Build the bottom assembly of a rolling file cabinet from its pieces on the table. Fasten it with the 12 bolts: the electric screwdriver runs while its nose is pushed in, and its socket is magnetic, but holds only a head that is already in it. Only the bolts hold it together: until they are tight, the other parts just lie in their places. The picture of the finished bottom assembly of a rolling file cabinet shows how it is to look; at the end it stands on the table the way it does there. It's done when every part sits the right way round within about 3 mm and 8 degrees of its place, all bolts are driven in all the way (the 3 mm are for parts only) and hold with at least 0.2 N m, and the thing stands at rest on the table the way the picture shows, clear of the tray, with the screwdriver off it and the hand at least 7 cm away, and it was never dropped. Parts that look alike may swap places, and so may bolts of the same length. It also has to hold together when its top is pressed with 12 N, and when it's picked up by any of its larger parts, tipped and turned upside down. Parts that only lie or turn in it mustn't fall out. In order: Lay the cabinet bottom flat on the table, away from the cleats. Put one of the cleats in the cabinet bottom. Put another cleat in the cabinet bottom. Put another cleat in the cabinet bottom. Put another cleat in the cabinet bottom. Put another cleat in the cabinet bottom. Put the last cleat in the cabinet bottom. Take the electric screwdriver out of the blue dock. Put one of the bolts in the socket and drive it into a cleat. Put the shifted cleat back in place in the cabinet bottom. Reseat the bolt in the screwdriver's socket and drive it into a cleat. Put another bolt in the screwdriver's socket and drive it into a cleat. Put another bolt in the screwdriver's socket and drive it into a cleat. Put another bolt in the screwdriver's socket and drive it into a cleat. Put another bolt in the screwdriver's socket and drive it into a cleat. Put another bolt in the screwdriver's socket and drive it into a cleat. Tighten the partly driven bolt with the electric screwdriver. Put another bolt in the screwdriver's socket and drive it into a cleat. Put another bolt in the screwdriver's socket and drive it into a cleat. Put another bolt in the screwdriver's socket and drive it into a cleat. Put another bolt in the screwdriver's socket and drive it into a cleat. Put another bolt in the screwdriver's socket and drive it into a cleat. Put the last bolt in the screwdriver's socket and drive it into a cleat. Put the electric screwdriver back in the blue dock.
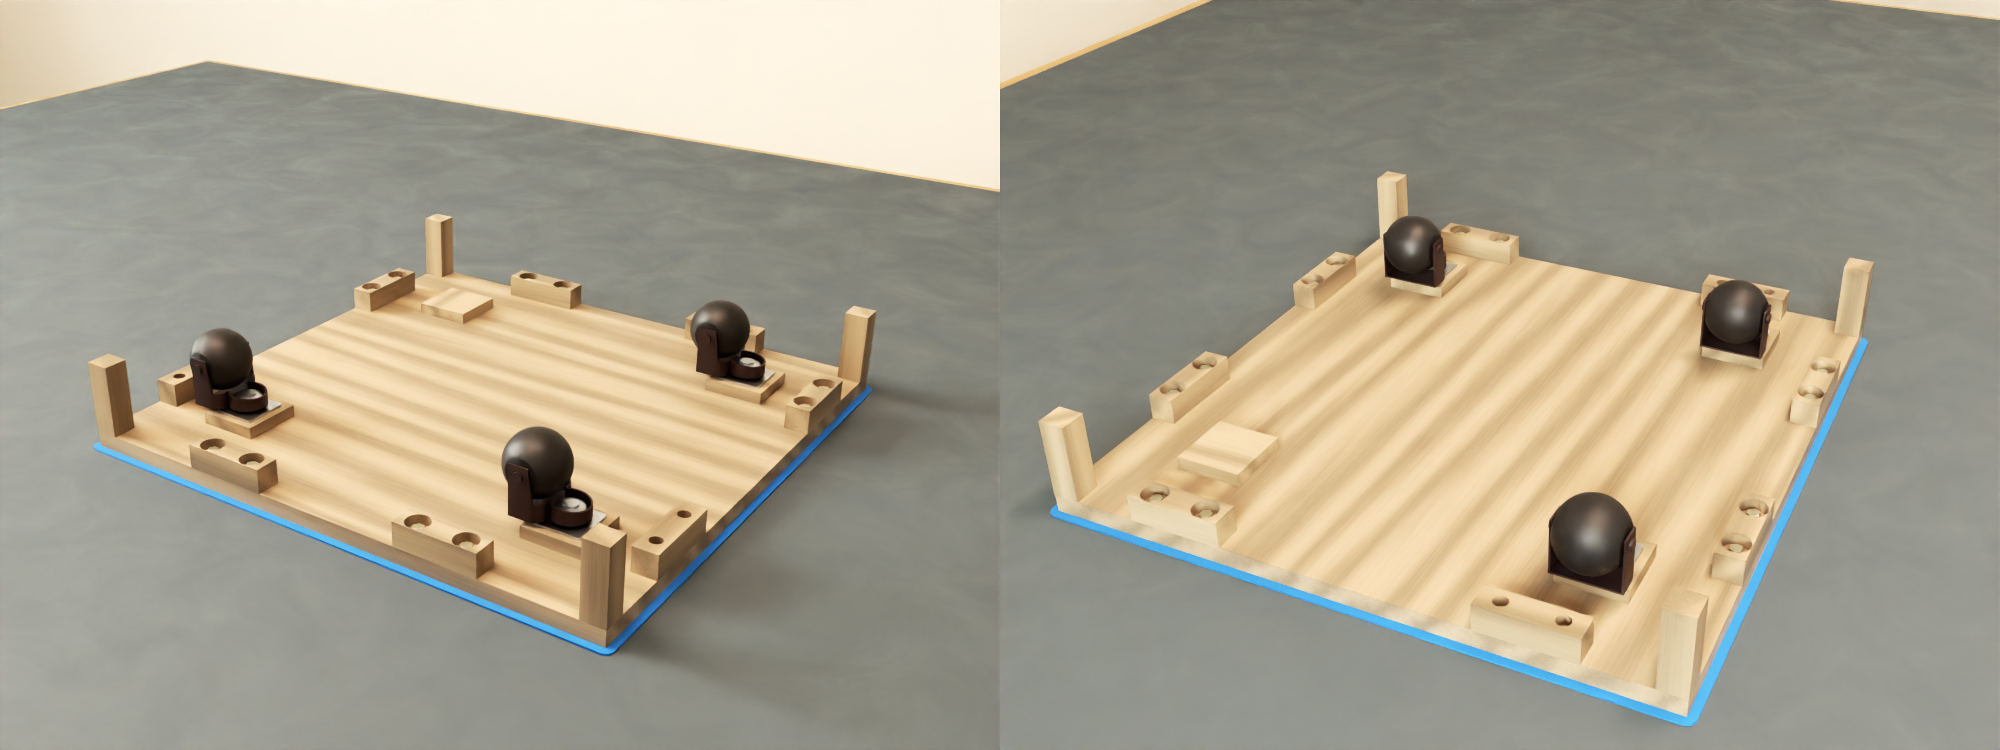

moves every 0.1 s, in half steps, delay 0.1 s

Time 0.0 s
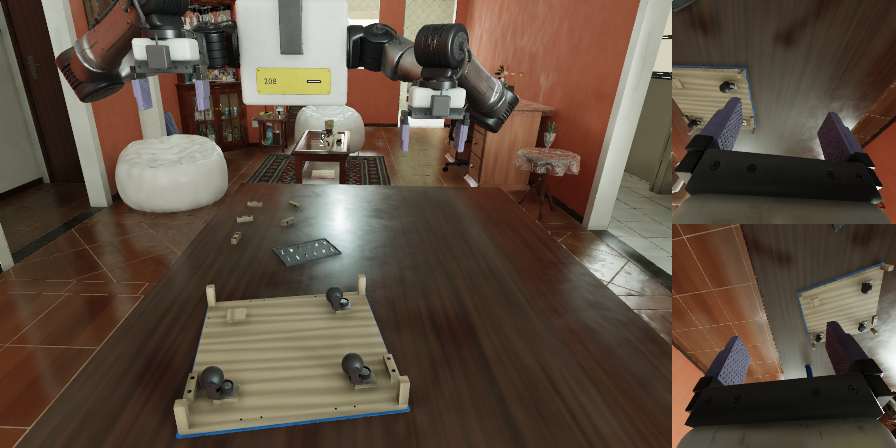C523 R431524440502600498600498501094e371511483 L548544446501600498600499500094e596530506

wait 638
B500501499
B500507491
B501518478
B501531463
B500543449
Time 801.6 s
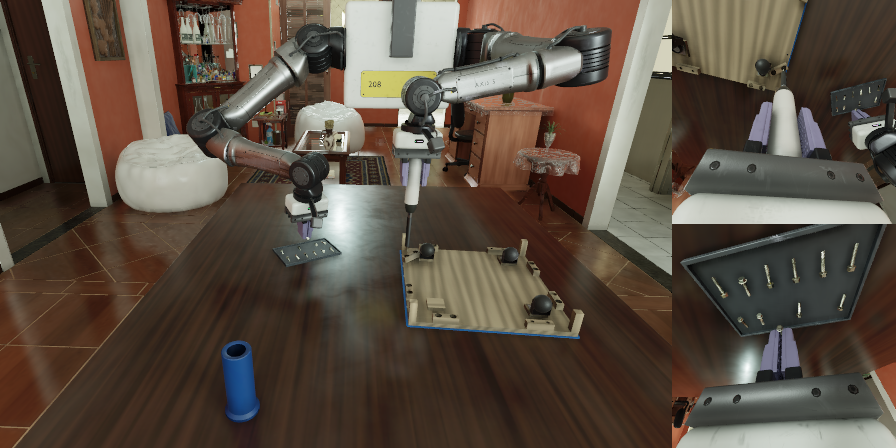C523 R483608488487597521412498453002e420550524 L546567466498600502400498500030e625502472

hold
hold
hold
hold
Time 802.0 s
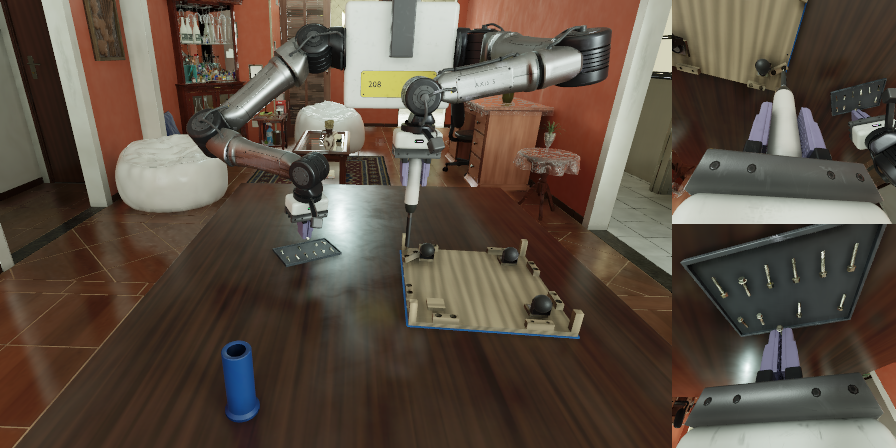C523 R483608488487597521412498453002e420550524 L546567466498600502400498500030e625502472

hold
hold
hold
hold
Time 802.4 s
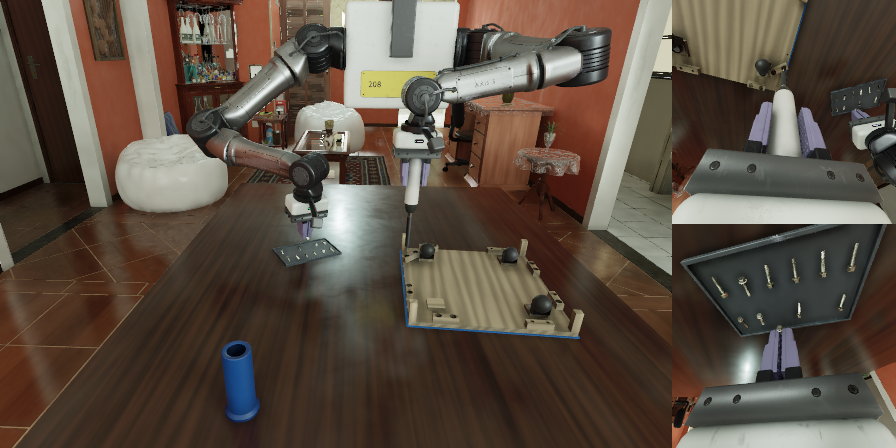C523 R483608488487597521412498453002e420550524 L546567466498600502400498500030e625502472

hold
hold
hold
hold
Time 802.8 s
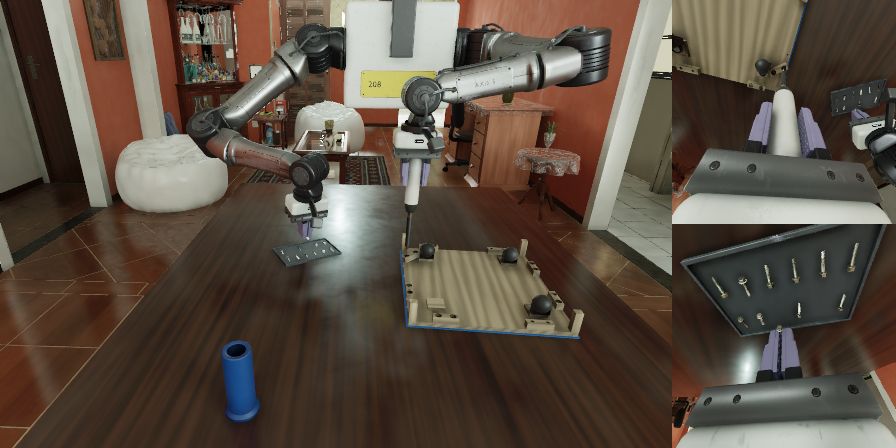C523 R483608488487597521412498453002e420550524 L546567466498600502400498500030e625502472

hold
hold
hold
hold
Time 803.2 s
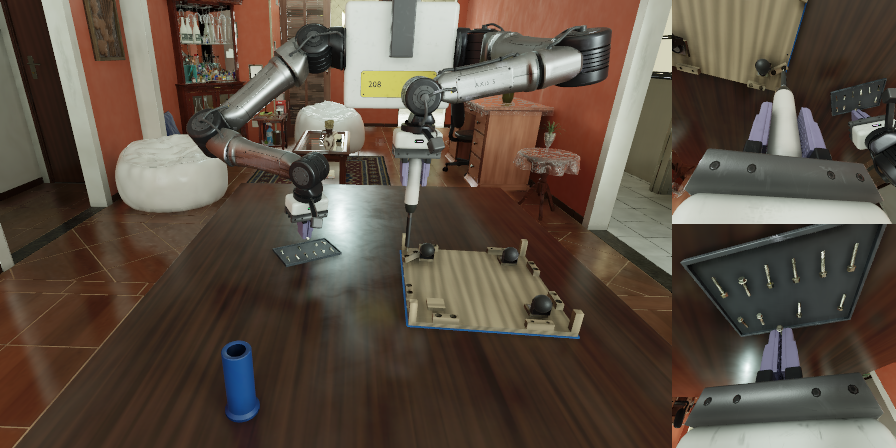C523 R483608488487597521412498453002e420550524 L546567466498600502400498500030e625502472

hold
hold
hold
hold
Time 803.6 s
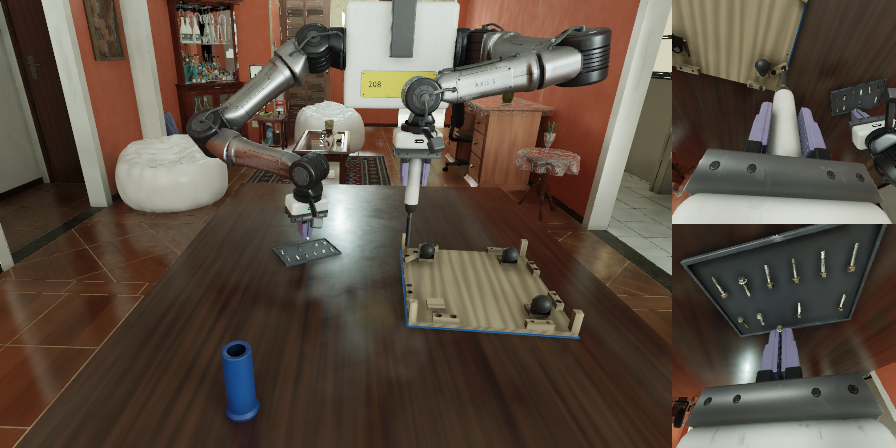C523 R483608488487597521412498453002e420550524 L546567466498600502400498500030e625502472

hold
hold
hold
hold
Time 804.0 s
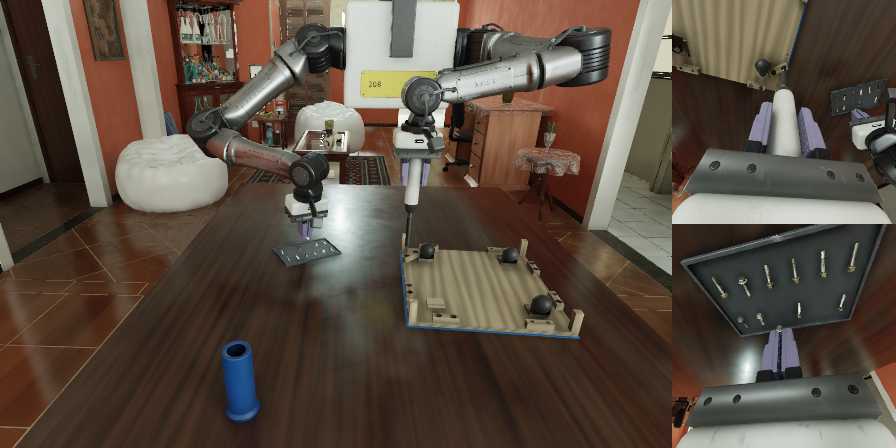C523 R483608488487597521412498453002e420550524 L546567466498600502400498500030e625502472

hold
hold
hold
hold
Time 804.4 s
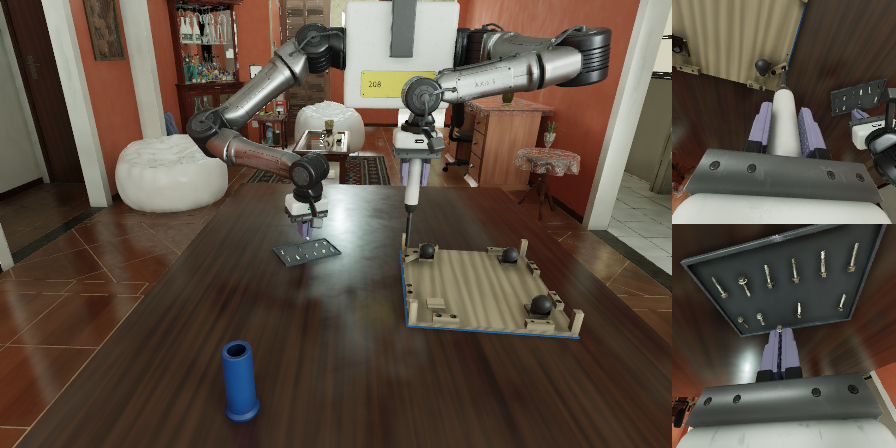C523 R483608488487597521412498453002e420550524 L546567466498600502400498500030e625502472

hold
hold
hold
R500506500 L501484498
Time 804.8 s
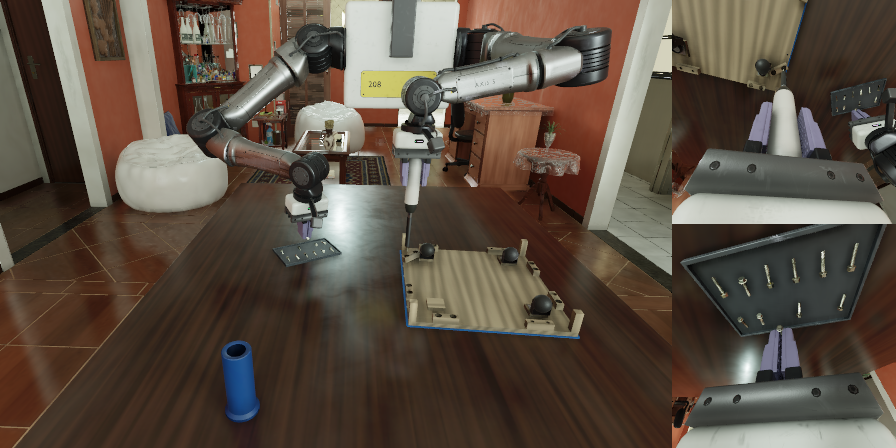C523 R483608488487597521412498453002e420550524 L546567466498600502400498500030e625502472

R500518500 L501462496
R502524501 L511442493
R502524501 L526432492
R502518501 L551442494e550460515
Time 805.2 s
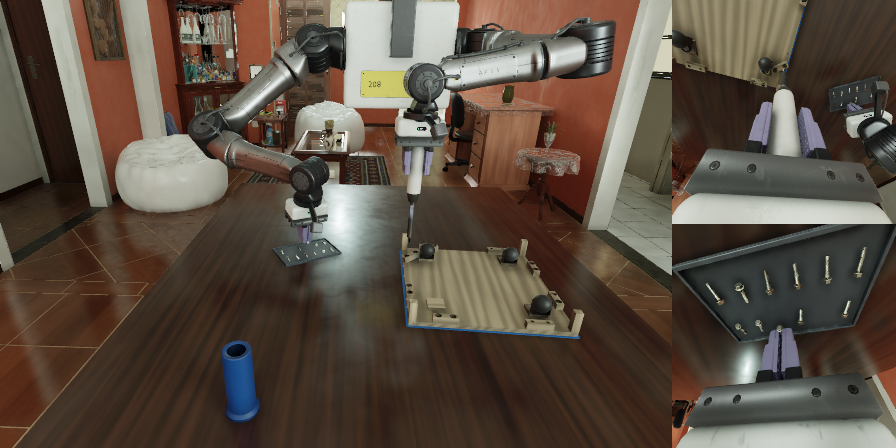C523 R483612488487597521412499453002e420552525 L548559465498600502400498500030e626498472

R501512498 L578462495
R501506498500500500514 L596480491
R501504498500500500508 L604486487
R500492500 L606484486
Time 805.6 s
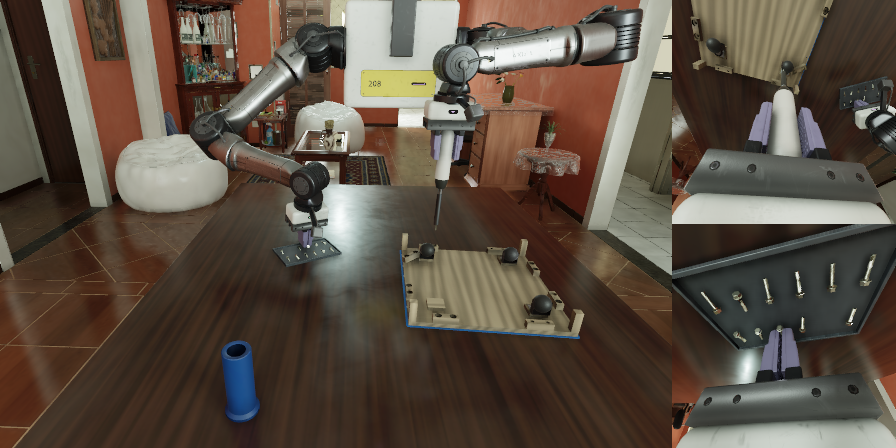C523 R483614488487597521412499453002e421552525 L564552463498600501400498500030e640492477

R498474499 L606482486e588486552
R500458500 L606482486
R500448500 L606482486
R500452500 L608486487
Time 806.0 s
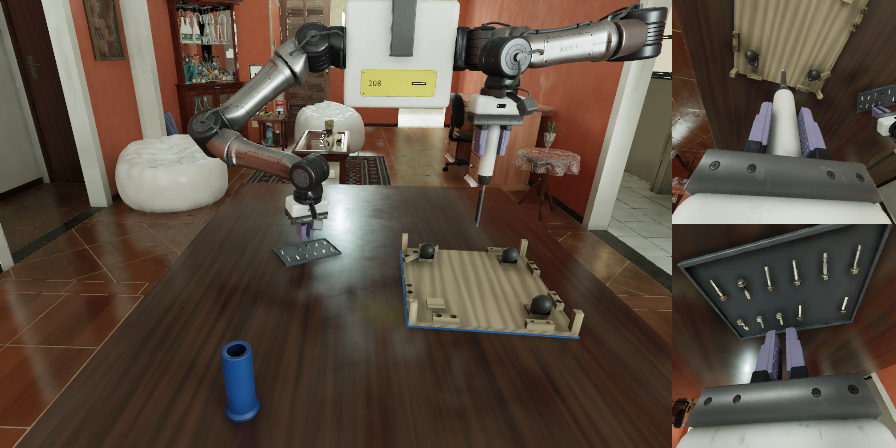C523 R483608488487597521412498453009e420551525 L586548460498600501400498501030e658491487

R501458498 L610484487
R501472498 L608482488e564494566
Re498492495 L603478489
R500498500 L590480491
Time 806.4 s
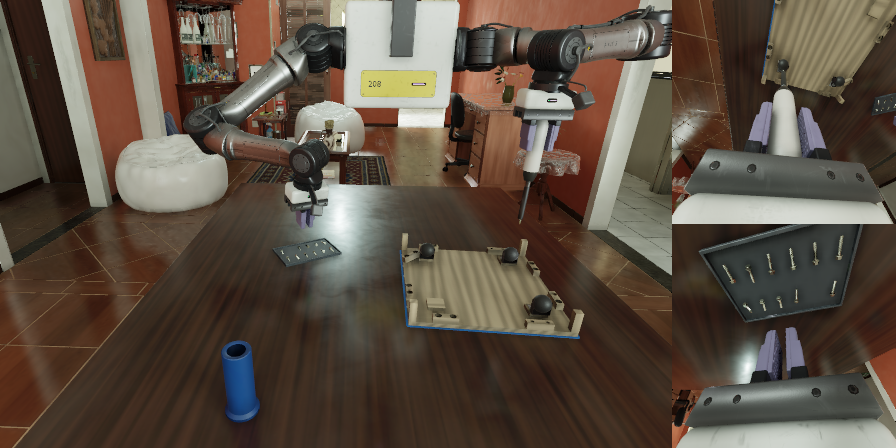C523 R483601488487597521412498453009e419548523 L608545458498600501400498501030e673491500

L570484492
L544492494
L520496496
hold
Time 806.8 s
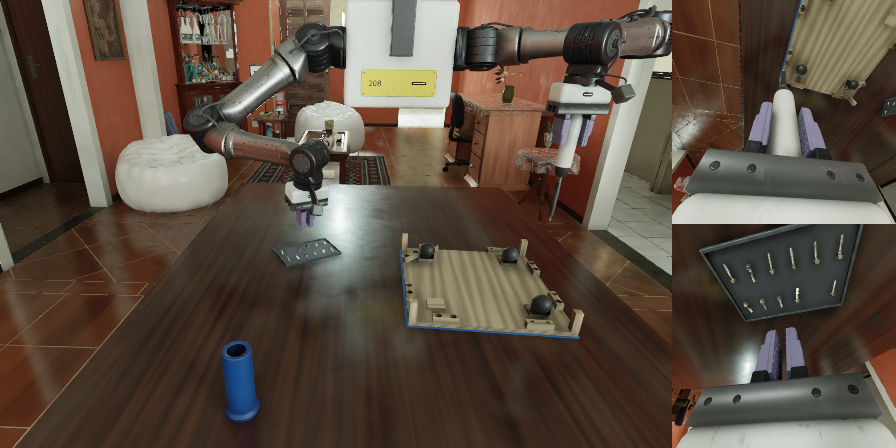C523 R483601488487597521412499453009e418547523 L621542456498600501400498500030e681490509

hold
hold
L500498500
hold
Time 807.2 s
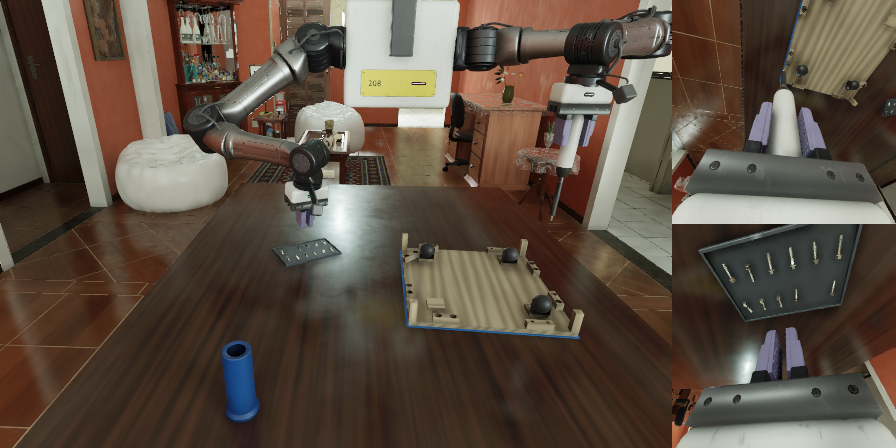C523 R483601488487597521412498453009e418547523 L621543456498600501400498500030e681490510

hold
hold
hold
hold
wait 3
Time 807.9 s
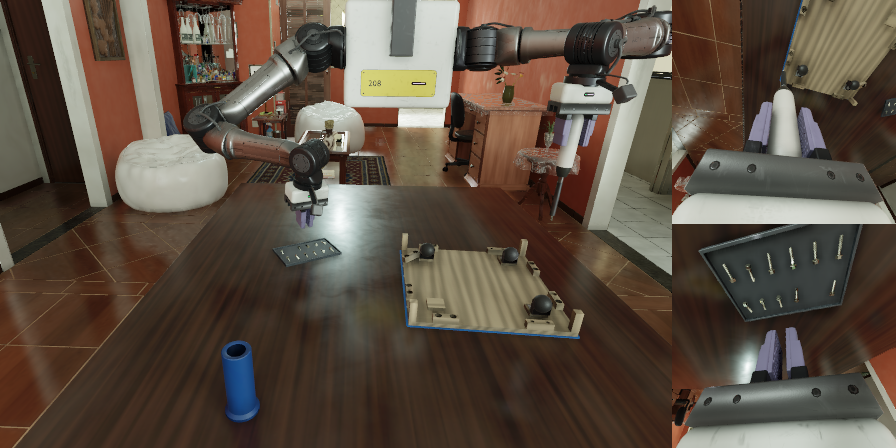C523 R483601488487597521412498453009e418547523 L621543456498600501400498500030e681490510

hold
hold
hold
hold
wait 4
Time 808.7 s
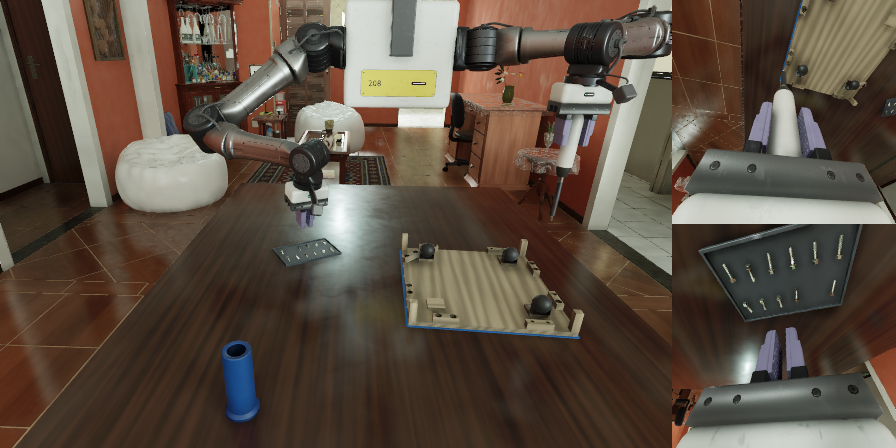C523 R483601488487597521412498453009e418547523 L621543456498600501400498500030e681490510

hold
hold
hold
hold
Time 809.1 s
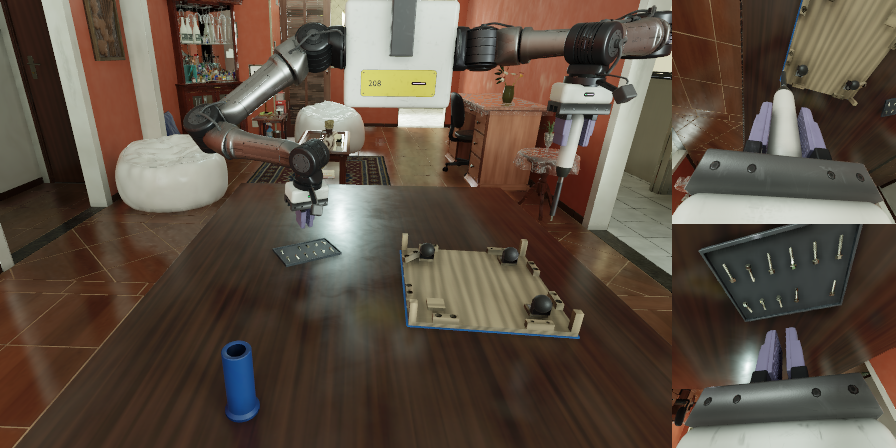C523 R483601488487597521412498453009e418547523 L621543456498600501400498500030e681490510

hold
hold
hold
hold
hold
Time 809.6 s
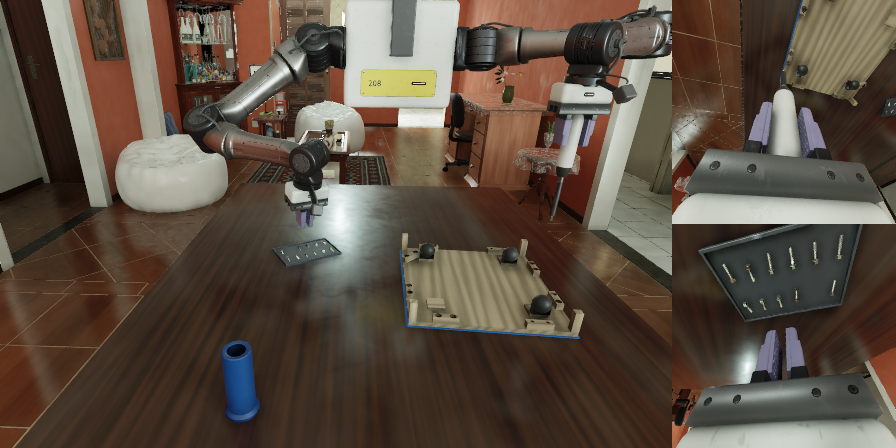C523 R483601488487597521412498453009e418547523 L621543456498600501400498500030e681490510

hold
R500500500500500500503
R513498494500510500500
R533494484498524499508
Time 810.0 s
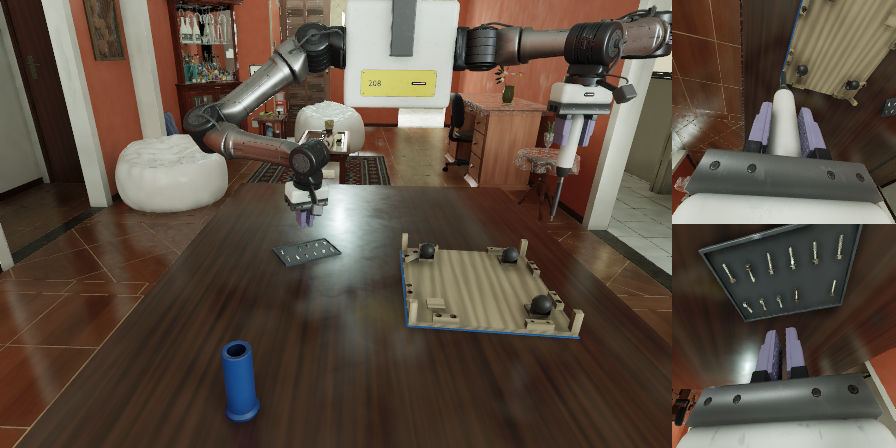C523 R483601488487597521412498453009e418547523 L621543456498600501400498500030e681490510

R558488472498540499500
R579482466496552499511
R591478462496560499500
R593480462496564499500
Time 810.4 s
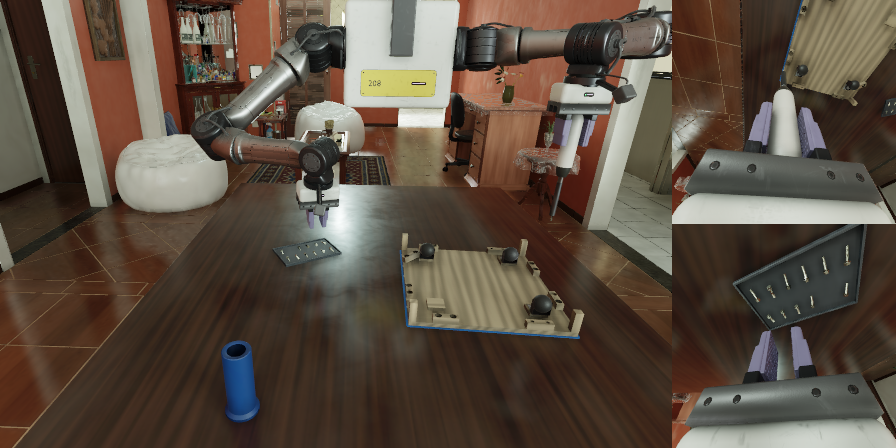C523 R493598483493597522403498477020e426552518 L621543456498600501400498500030e681490510

R590484461497564501500e567526458
R590488459497564501500e568518456
R588492459496564501500e563506452
R587494462496566501500
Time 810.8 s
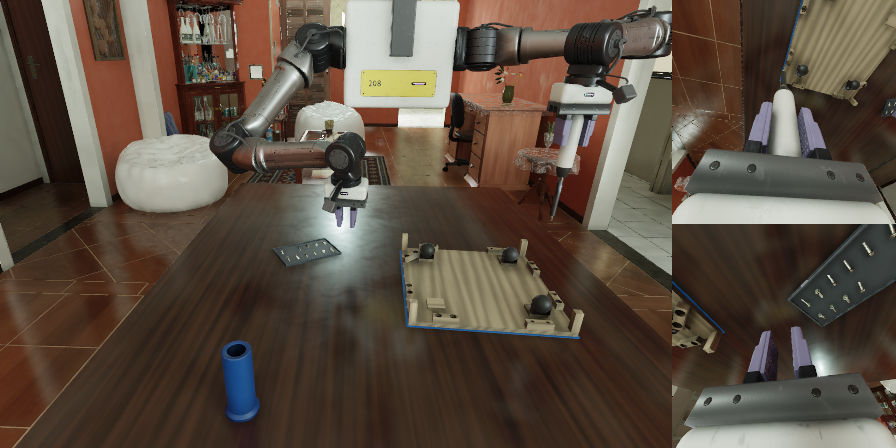C523 R511595475503598521403498522020e440558509 L621543456498600501400498500030e681490510

R586496464496566501500
R593498464497564501500
R591502464497562503500
R584506465497558503500
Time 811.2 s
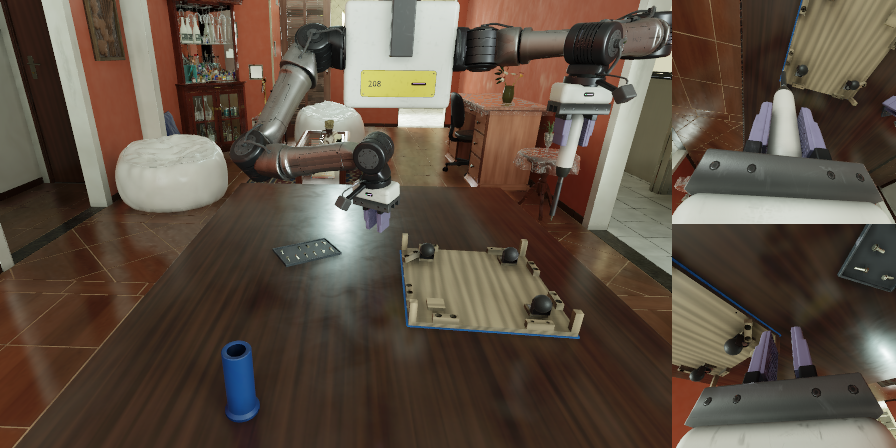C523 R529594468510598515423498564020e455562503 L621543456498600501400498500030e681490510

R560522474497544501500
R531540485498526499500
R507550492498512499500
R495546496
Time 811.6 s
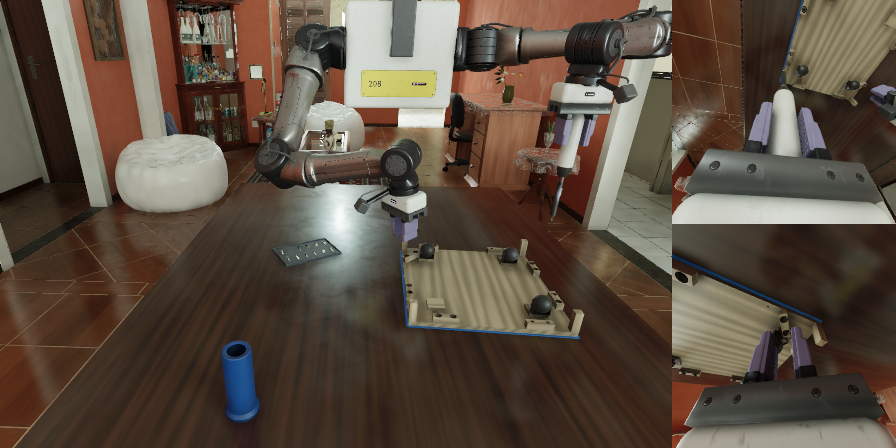C523 R542598463513599510447498585020e468565501 L621542456498600501400498500030e681490510

R492534497
hold
hold
hold
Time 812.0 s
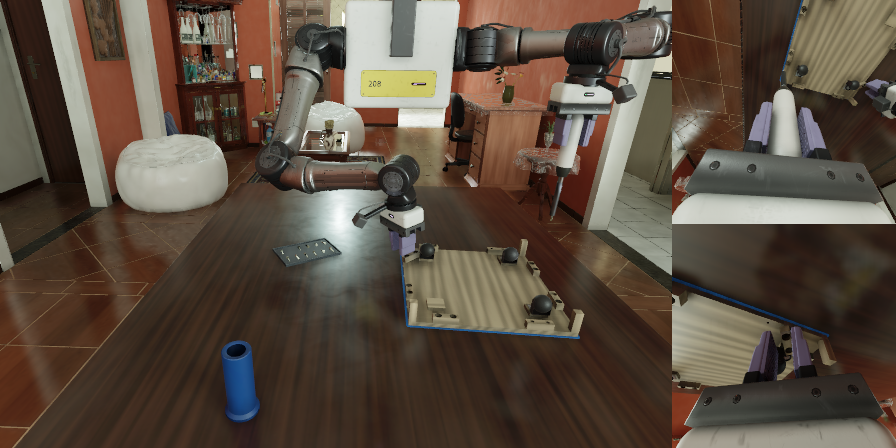C523 R541605462513599510448499586020e468567503 L621543456498600501400498500030e681490510

hold
hold
hold
hold
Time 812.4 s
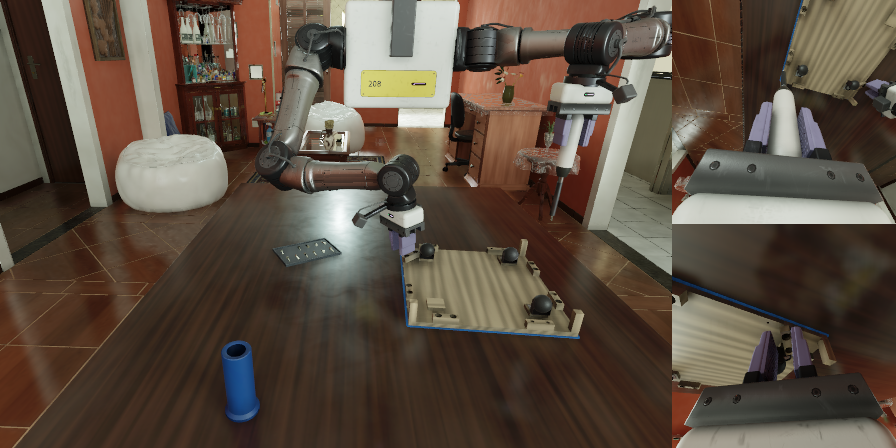C523 R541605462514599509448499585020e468567503 L621543456498600501400498500030e681490510

hold
hold
hold
hold
hold
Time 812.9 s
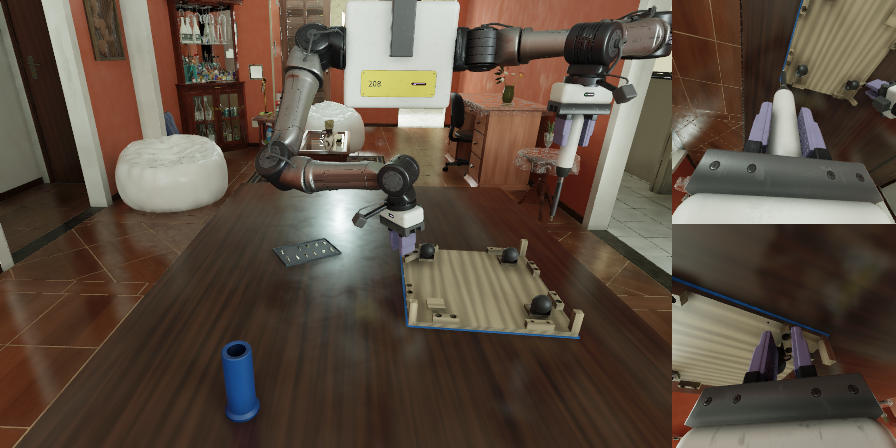C523 R541605462514599509448499585020e468567503 L621543456498600501400498500030e681490510

hold
hold
hold
hold
hold
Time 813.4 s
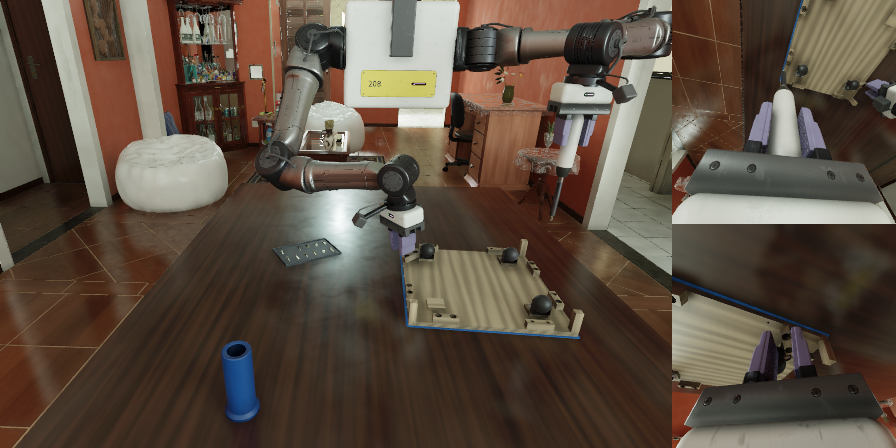C523 R541605462514599509448499585020e468567503 L621543456498600501400498500030e681490510

hold
hold
hold
hold
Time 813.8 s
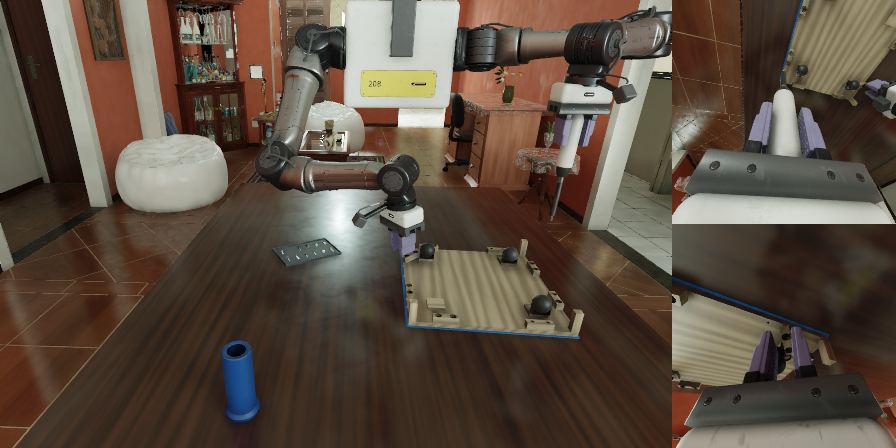C523 R541605462514599509448499585020e468567503 L621543456498600501400498500030e681490510

hold
hold
hold
hold
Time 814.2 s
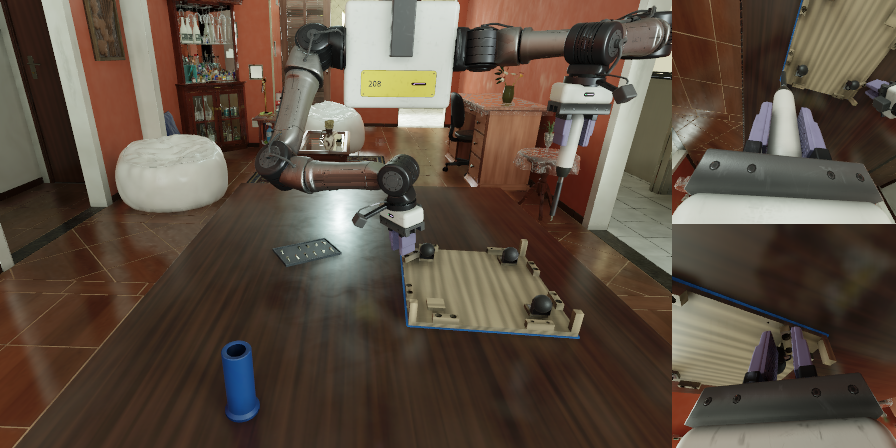C523 R541605462514599509448499585020e468567503 L621543456498600501400498500030e681490510

hold
hold
hold
hold
hold
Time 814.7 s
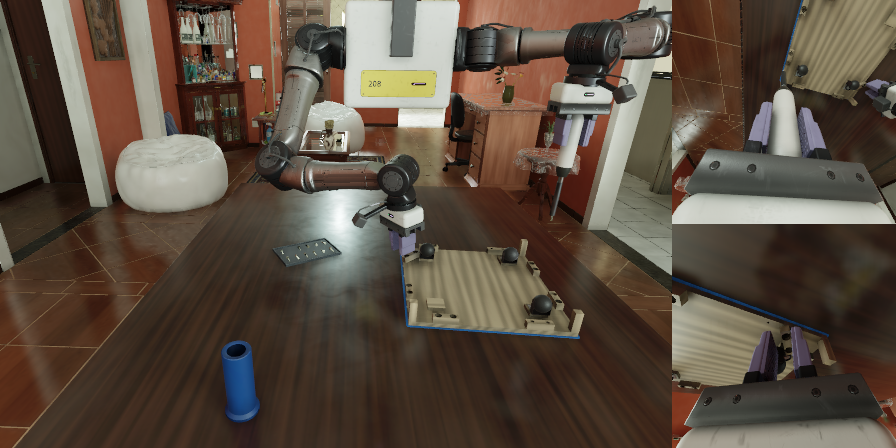C523 R541605462514599509448499585020e468567503 L621543456498600501400498500030e681490510

hold
hold
hold
hold
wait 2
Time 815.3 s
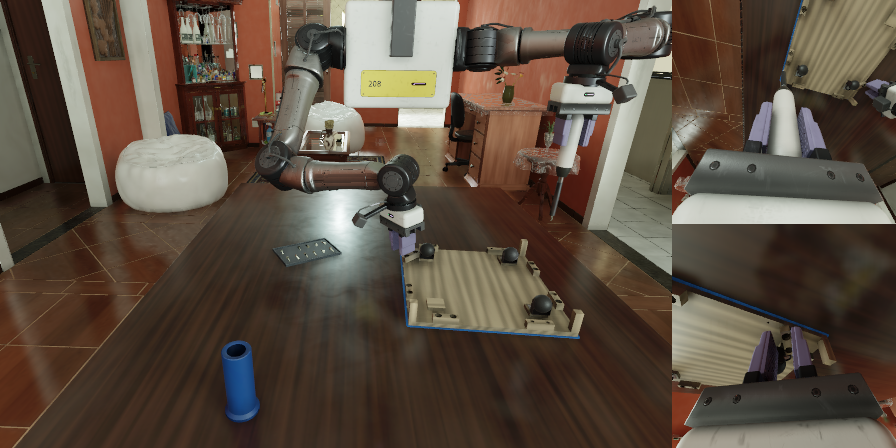C523 R541605462514599509448499585020e468567503 L621543456498600501400498500030e681490510

hold
hold
R502506501
R505518504
R509526505
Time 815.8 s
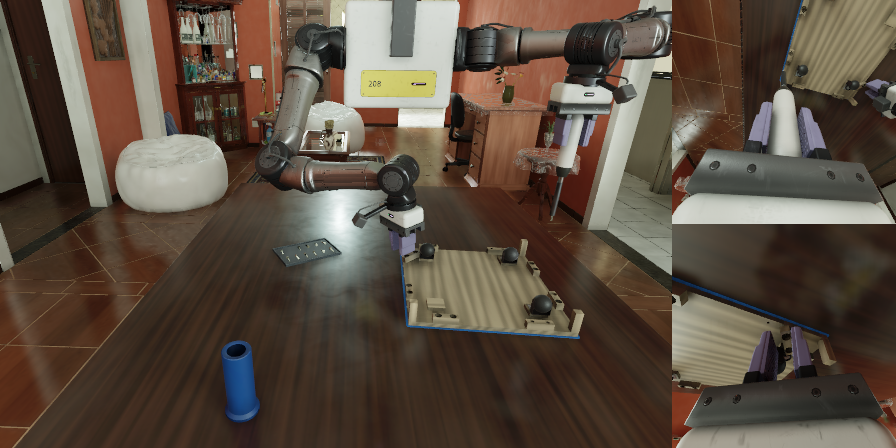C523 R541605462514599509448499585020e468567503 L621543456498600501400498500030e681490510

R507526504
R503522503499500502500
R501518503
R501512503
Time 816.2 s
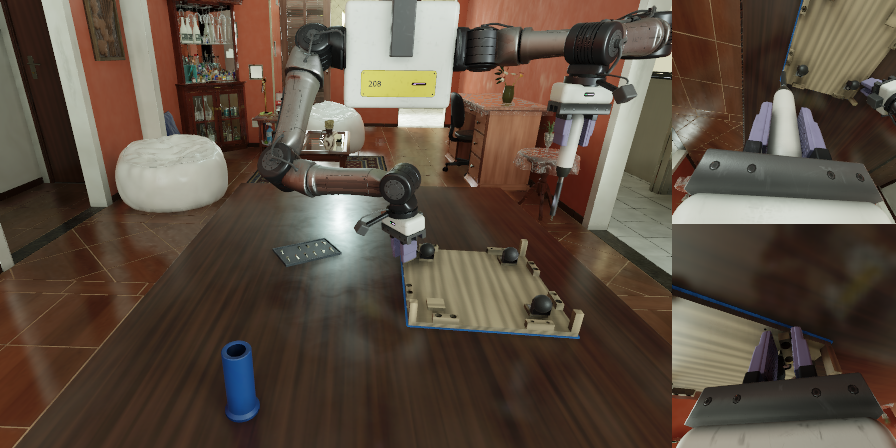C523 R542610463513599509448499585020e469568505 L621543456498600501400498500030e681490510

hold
hold
R501498498500500500480
hold
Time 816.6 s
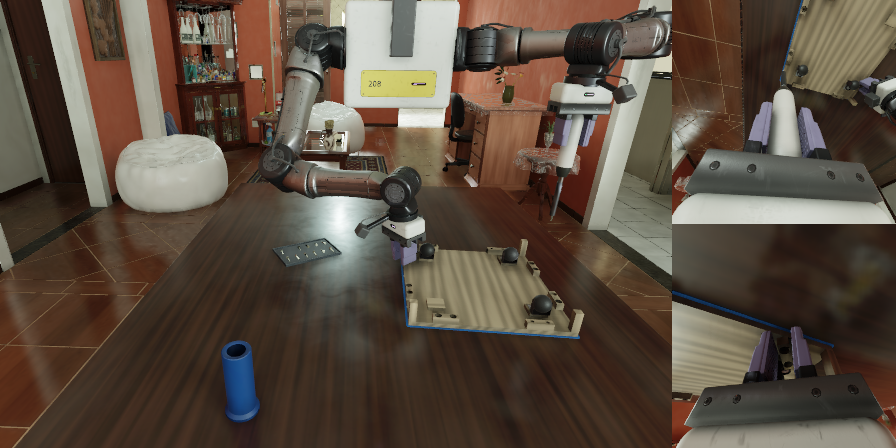C523 R542612464513599509448499585020e469569505 L621543456498600501400498500030e681490510

R500500500
hold
hold
hold
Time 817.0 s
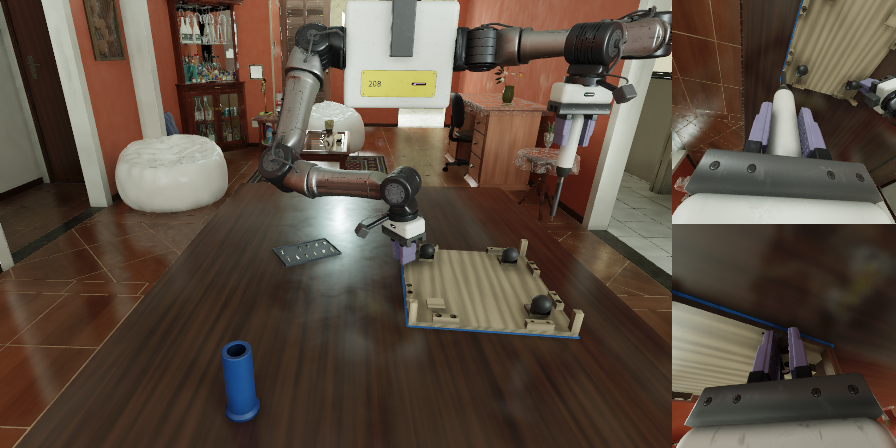C523 R542612464513599509448499585013e469569505 L621543456498600501400498500030e681490510

hold
hold
hold
hold
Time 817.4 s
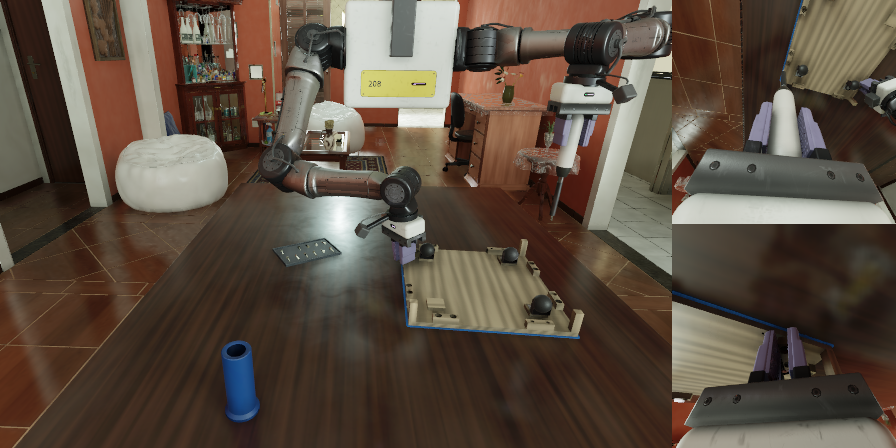C523 R542612464513599509448499585013e469569505 L621543456498600501400498500030e681490510

hold
hold
hold
hold
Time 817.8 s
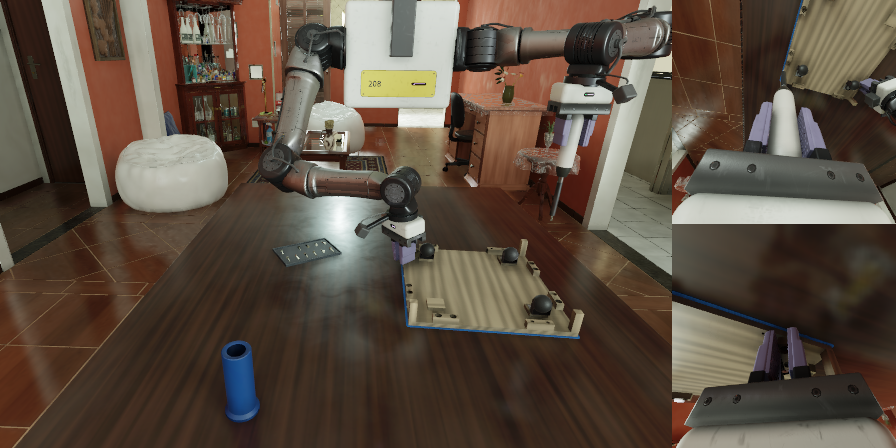C523 R542612464513599509448499585013e469569505 L621543456498600501400498500030e681490510

hold
R493494496
R486488491
R487486489500494500500
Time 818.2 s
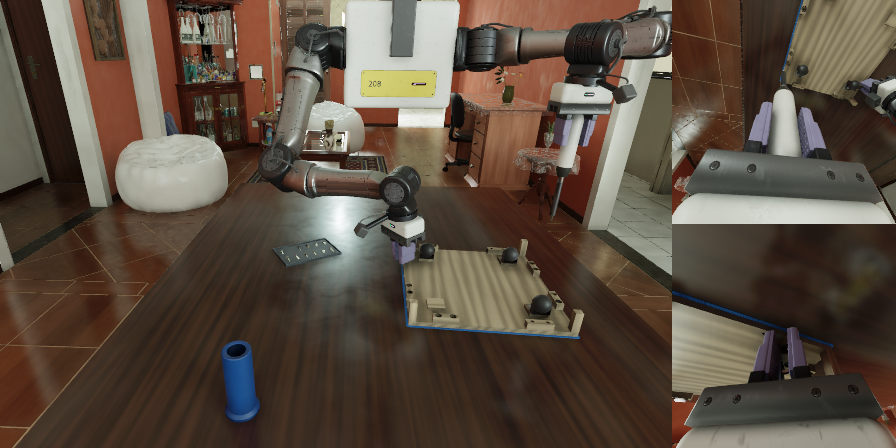C523 R541611463513599509448499585013e469569505 L621543456498600501400498500030e681490510

R493490491497486501500
R499494491497476503500
R499494489494468504500
R500492487494464504500
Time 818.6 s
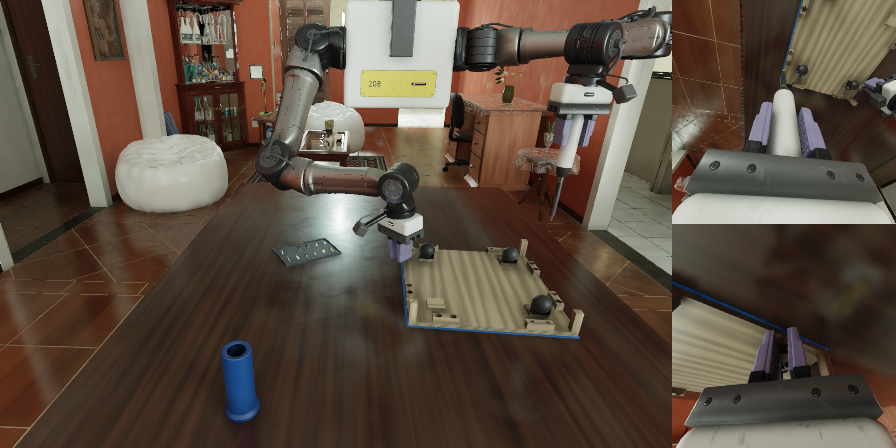C523 R540609461510599509438499578013e468567503 L621543456498600501400498500030e681490510

R500492487494464504500
R500492487494464504500
R500494487494462504500
R498492487494462504500
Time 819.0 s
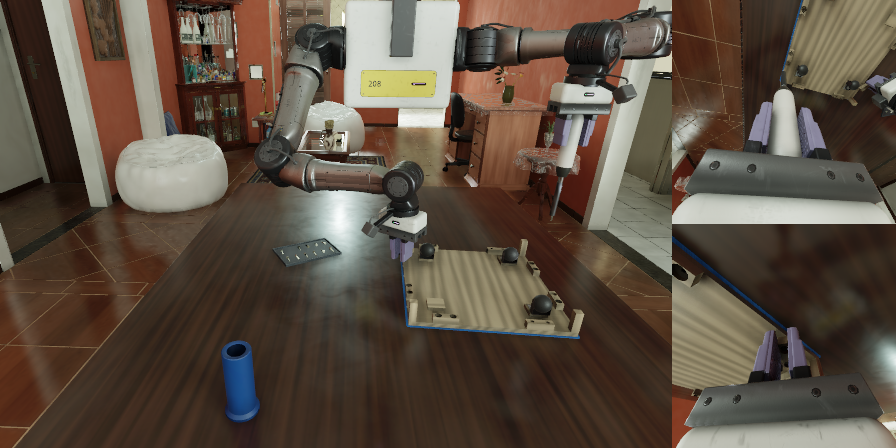C523 R540608458505600507420500560013e468563499 L621543456498600501400498500030e681490510

R498492487494464504500
R498494487494466504500
R501496490494468504500
R503496492497472503500
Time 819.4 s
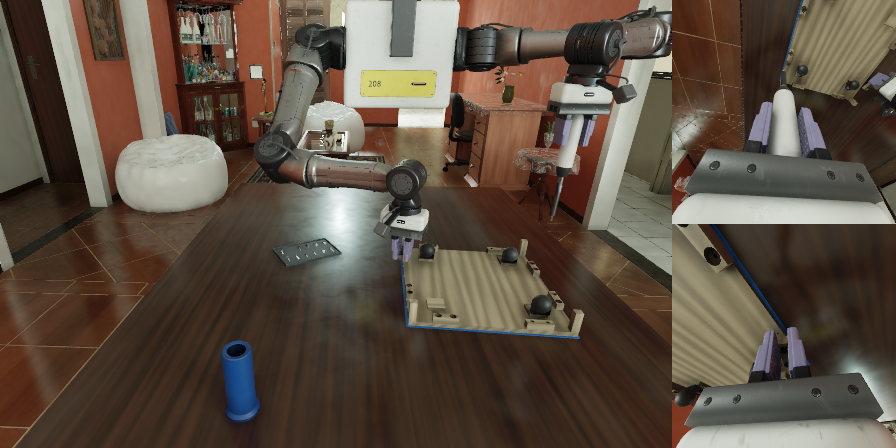C523 R540606455500600503407499537013e468559495 L621543456498600501400498500030e681490510

R504500495497478501500
R506502496500482500500
R507502498500484500500
R509502499500484500500
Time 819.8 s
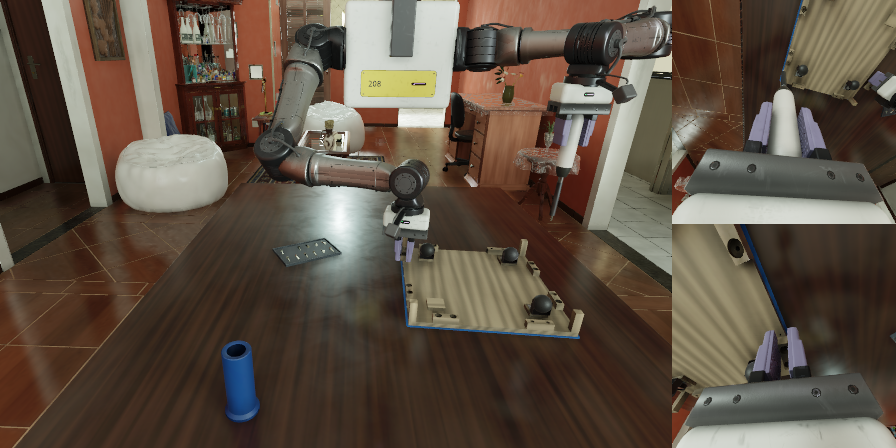C523 R541606454499600502403498522013e469557493 L621543456498600501400498500030e681490510

R509504499500484500500
R507504498500484500500
R506502500500486500500
hold
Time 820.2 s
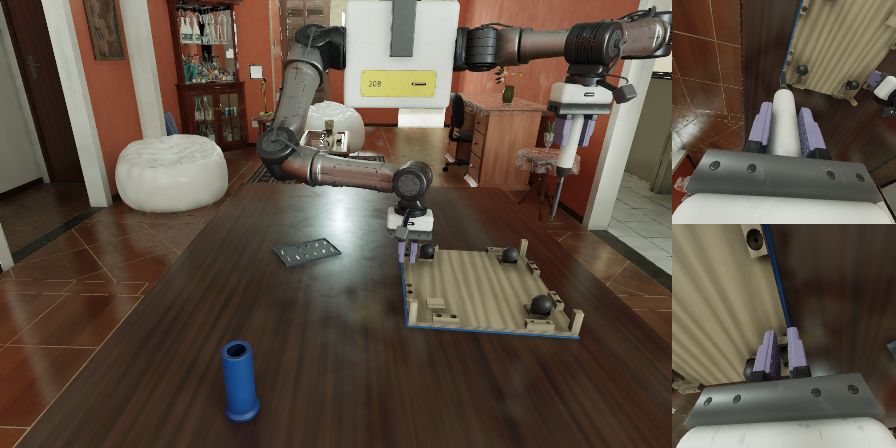C523 R543607454499600502401498511013e470556492 L621543456498600501400498500030e681490510

R503500499500496500500
hold
hold
R500500500
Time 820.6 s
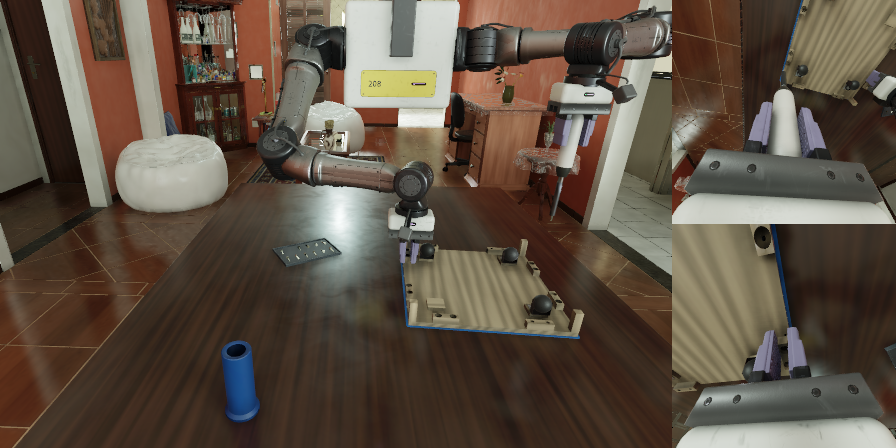C523 R543607454498600502400498508013e471556492 L621543456498600501400498500030e681490510

hold
hold
hold
hold
hold
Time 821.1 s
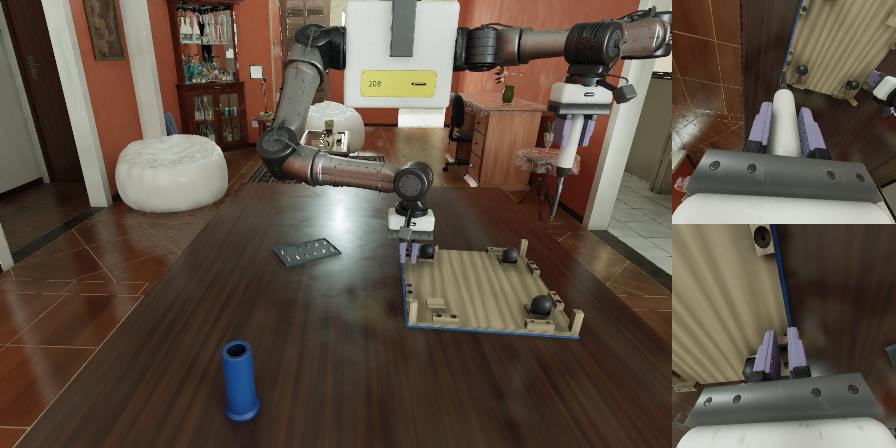C523 R543607454498600502400498508013e471556492 L621543456498600501400498500030e681490510

hold
hold
hold
hold
hold
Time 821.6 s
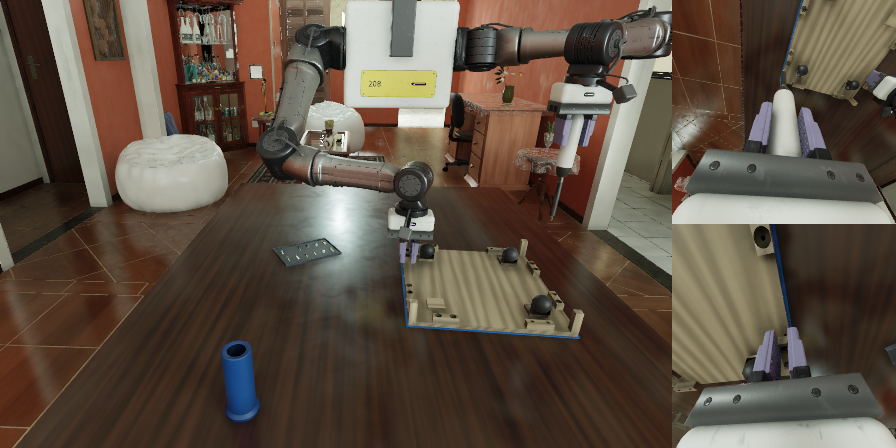C523 R543607454498600502400498508013e471556492 L621543456498600501400498500030e681490510

hold
hold
hold
hold
